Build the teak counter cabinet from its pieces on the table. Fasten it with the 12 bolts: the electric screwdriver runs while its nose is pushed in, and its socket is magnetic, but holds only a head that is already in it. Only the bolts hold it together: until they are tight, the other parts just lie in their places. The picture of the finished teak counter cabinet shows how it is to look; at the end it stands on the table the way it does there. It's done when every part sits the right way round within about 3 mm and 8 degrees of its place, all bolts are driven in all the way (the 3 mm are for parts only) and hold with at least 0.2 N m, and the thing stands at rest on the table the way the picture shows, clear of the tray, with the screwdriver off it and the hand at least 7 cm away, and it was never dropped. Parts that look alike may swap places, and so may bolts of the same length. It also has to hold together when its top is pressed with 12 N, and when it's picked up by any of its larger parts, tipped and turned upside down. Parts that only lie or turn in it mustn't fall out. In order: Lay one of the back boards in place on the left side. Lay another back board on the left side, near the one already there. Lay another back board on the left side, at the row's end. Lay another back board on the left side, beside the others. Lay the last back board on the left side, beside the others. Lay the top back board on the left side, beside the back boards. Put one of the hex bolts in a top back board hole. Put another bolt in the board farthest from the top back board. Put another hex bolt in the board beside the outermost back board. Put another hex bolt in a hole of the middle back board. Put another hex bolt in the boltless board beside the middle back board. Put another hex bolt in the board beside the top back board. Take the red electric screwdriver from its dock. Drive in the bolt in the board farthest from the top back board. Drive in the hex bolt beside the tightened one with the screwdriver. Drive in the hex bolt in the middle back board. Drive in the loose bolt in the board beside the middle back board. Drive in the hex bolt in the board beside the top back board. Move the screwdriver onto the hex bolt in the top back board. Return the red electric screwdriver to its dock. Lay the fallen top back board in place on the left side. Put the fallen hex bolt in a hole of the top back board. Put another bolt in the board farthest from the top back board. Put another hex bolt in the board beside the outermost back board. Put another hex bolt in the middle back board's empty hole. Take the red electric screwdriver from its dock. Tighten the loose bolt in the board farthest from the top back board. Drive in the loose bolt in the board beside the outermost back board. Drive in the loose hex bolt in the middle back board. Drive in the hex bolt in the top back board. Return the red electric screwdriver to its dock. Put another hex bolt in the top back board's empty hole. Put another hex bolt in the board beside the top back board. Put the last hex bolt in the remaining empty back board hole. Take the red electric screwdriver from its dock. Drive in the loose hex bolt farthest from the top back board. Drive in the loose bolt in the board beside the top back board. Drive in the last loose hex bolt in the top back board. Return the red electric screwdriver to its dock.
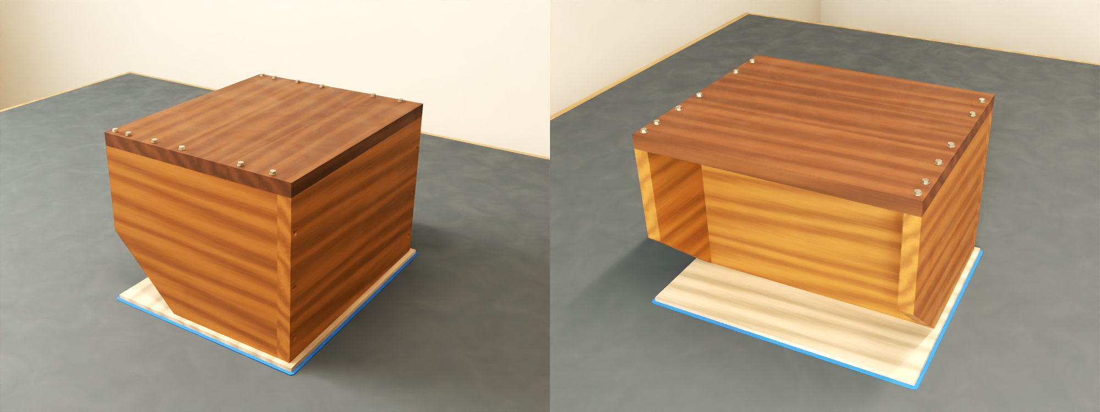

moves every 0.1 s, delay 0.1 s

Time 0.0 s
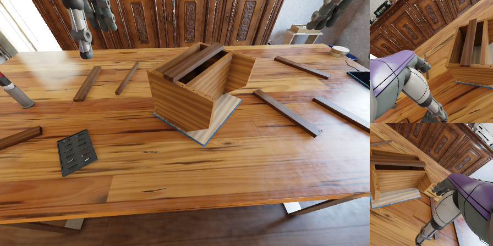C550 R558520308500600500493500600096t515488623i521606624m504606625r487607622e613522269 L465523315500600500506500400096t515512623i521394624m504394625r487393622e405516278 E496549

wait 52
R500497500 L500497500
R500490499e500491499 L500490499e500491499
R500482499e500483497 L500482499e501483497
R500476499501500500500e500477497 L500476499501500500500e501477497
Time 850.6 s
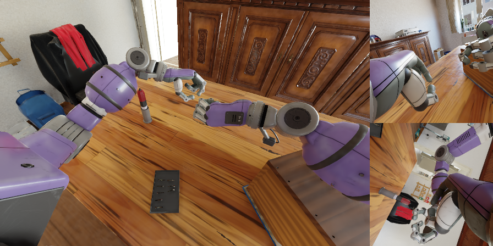C546 R515571335461523589408500460001t517535606i518559608m507543574r490541566e599563244 L511578354550583476415542469002t518466606i518441608m506457574r490460566e425574305 E528546

B491536520
B492535519
B492534518
B492533518
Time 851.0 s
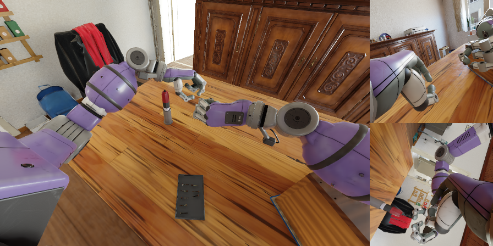C546 R515571335461523589408500460001t517535606i518559608m507543574r490541566e599563244 L511578354550583476415542469002t518466606i518441608m506457574r490460566e425574305 E528546

B492532518
B493529516
B494528515
B494526514
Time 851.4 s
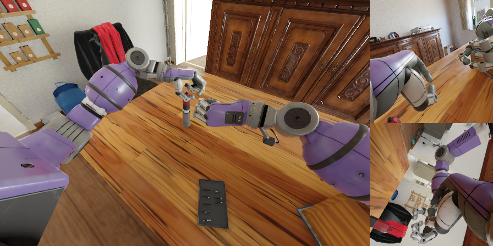C546 R515571335461523589408500460001t517535606i518559608m507543574r490541566e599563244 L511578354550583476415542469002t518466606i518441608m506457574r490460566e426574305 E528546

B495524513
B495523513
B495521511
B496518510
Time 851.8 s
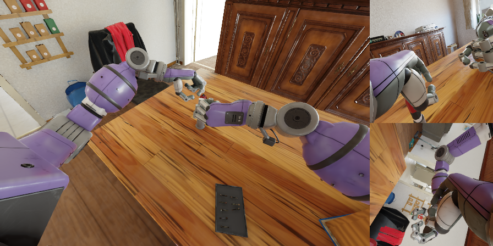C546 R515571335461523589408500460001t517535606i518559608m507543574r490541566e599563244 L511578354550583476415542469002t518466606i518441608m506457574r490460566e425574305 E528546

B497516509
B497514507
B497511506
B498508505
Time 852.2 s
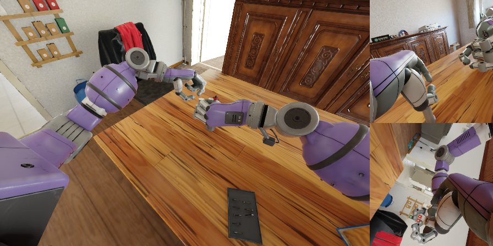C546 R515571335461523589408500460001t517535606i518559608m507543574r490541566e599563244 L511578354550583476415542469002t518466606i518441608m506457574r490460566e425574305 E528546

B499506503
B499504502
hold
hold
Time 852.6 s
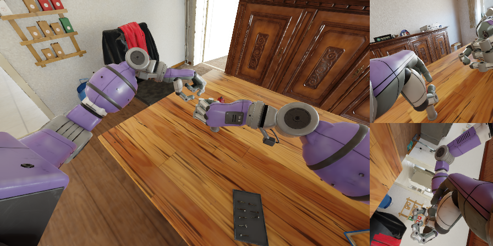C546 R515571335461523589408500460001t517535606i518559608m507543574r490541566e599563244 L511578354550583476415542469002t518466606i518441608m506457574r490460566e425574305 E528546

hold
hold
hold
hold
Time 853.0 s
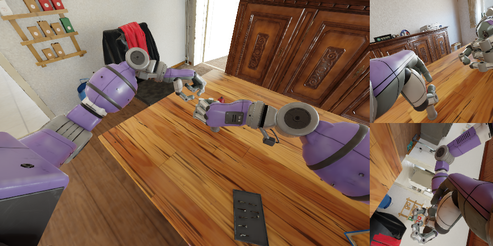C546 R515571335461523589408500460001t517535606i518559608m507543574r490541566e599563244 L511578354550583476415542469002t518466606i518441608m506457574r490460566e425574305 E528546

hold
hold
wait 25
R497504498499499497500
R494510495499497494500
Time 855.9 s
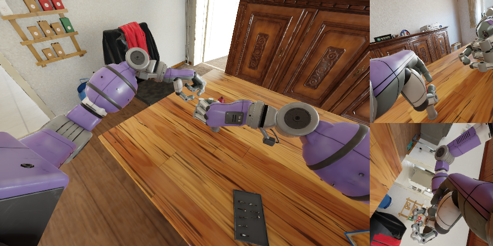C546 R515571335461524589408500460001t517535606i518559608m507543574r490541566e599563244 L511578354550583476415542469002t518466606i518441608m506457574r490460566e425574305 E528546

R489517490498495488500
R485525485496493483500
R484531481494491480500
R487535478493491478500e495475518
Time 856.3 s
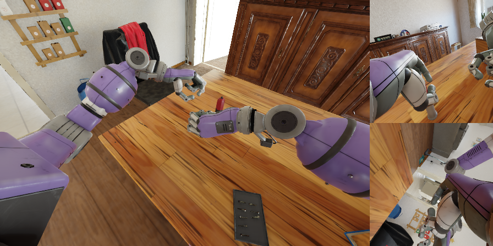C546 R509580330459536584414516451001t517535606i518559608m507543574r490541566e599558248 L511578354550583476415542469002t518466606i518441608m506457574r490460566e425574305 E528546

R491536476491492478500
R496535475490492479500
R500534475489492480500
R504533475488493481500e489486514
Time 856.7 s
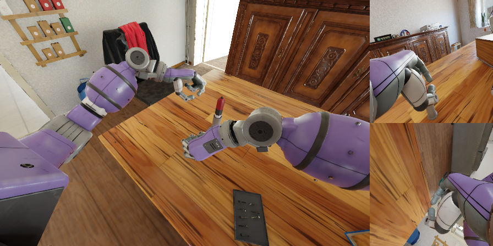C546 R506597319464558573430535438001t517535606i518559608m507543574r490541566e596549254 L511578354550583476415542469002t518466606i518441608m506457574r490460566e425574305 E528546

R510532474486493481500
R515532473485493481500
R519532474484493482500
R521528478484493484500
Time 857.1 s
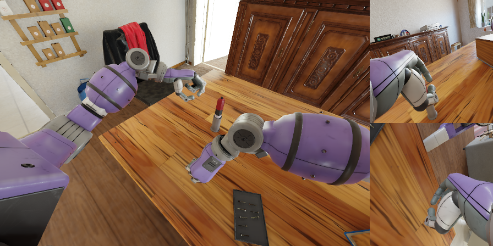C546 R512613306477580555448538424001t517535606i518559608m507543574r490541566e592545260 L511578354550583476415542469002t518466606i518441608m506457574r490460566e425574305 E528546

R524525479483494485500
R528524480482494485500e489500509
R531522481482493486500
R533521483482492487500
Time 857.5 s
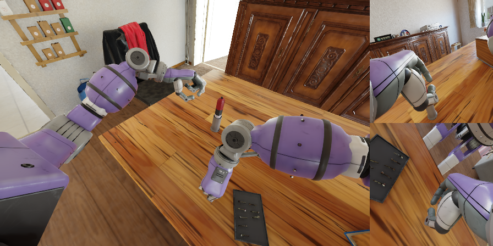C546 R524624296493595531464527411001t517535606i518559608m507543574r490541566e587545263 L511578354550583476415542469002t518466606i518441608m506457574r490460566e425574305 E528546

R534518485481492488500
R536515488480492488500
R536513490481492489500e484508508
R536512491481492490500
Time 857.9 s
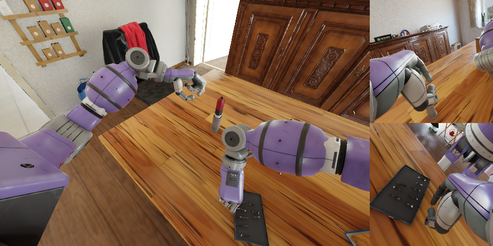C546 R540632289508600503479505402001t517535606i518559608m507543574r490541566e582549266 L511578354550583476415542469002t518466606i518441608m506457574r490460566e425574305 E528546

R528508494486494492500
R517504496491496495500
R508502499496498497500
R502501500499499499500
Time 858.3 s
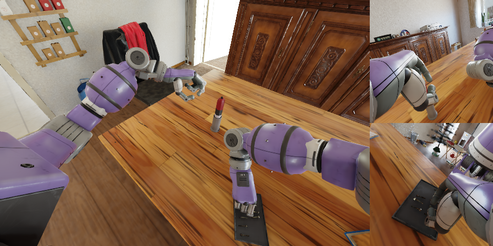C546 R551634286518597486486488402001t517535606i518559608m507543574r490541566e577553268 L511578354550583476415542469002t518466606i518441608m506457574r490460566e425574305 E528546

hold
hold
R500500500
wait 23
R502502500
R505504499
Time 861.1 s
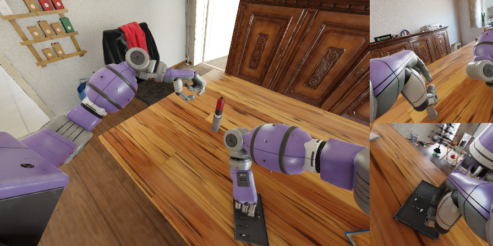C546 R551634286519597486487488402001t517535606i518559608m507543574r490541566e576553268 L511578354550583476415542469002t518466606i518441608m506457574r490460566e425574305 E528546

R509506499
R513509499
R512509499
R508507500
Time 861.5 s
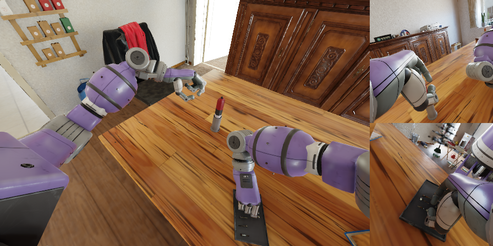C546 R555637285519597486487488402001t517535606i518559608m507543574r490541566e578554267 L511578354550583476415542469002t518466606i518441608m506457574r490460566e425574305 E528546

R504506500
R501506500
R500505500
R500504500
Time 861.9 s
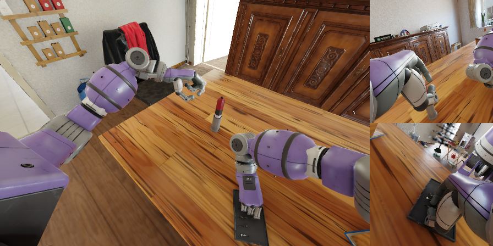C546 R557640285519597486487488402000t518536606i518559608m507543574r490541566e578556266 L511578354550583476415542469002t518466606i518441608m506457574r490460566e425574305 E528546

Rt500498501
Rt500497502
R501503500t499496503
Rt499495503e497499502
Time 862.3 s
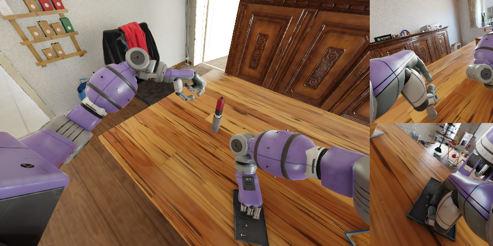C546 R557640286519597486487488402000t518537605i518559608m507543574r490541566e578556266 L511578354550583476415542469002t518466606i518441608m506457574r490460566e425574305 E528546

hold
Rt499494503
Rt499494504
Rt499493504
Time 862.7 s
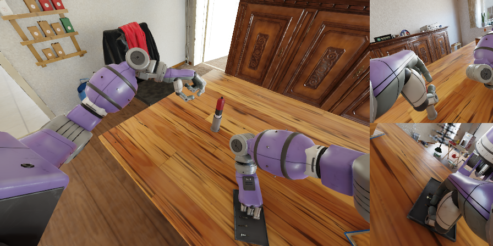C546 R557640286519597486487488402000t518537605i518559608m507543574r490541566e577556267 L511578354550583476415542469002t518466606i518441608m506457574r490460566e425574305 E528546

Rt500500502i501495500
Rt500501502
Ri501495500
Rt500501502i500495500
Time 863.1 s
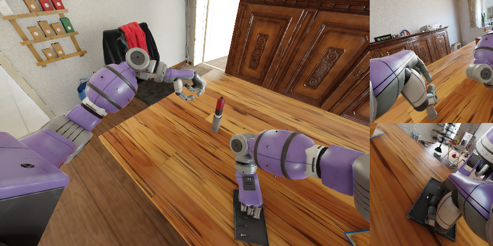C546 R557640286519597486487489402000t518539605i519555608m507543574r490541566e577556267 L511578354550583476415542469002t518466606i518441608m506457574r490460566e425574305 E528546

R500503499
Rt500497501i500500499
Rt500499500i500498498m500500499r500500499
Rm500500497r500500497
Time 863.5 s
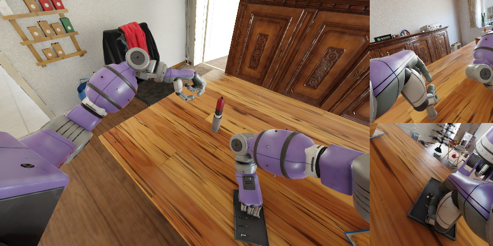C546 R557640286519597486487488402000t518539605i519553608m507543574r490541566e577556267 L511578354550583476415542469002t518466606i518441608m506457574r490460566e425574305 E528546

hold
Rt500500501m500500497r500500497
Rm500500497r500500497
Rm500500497
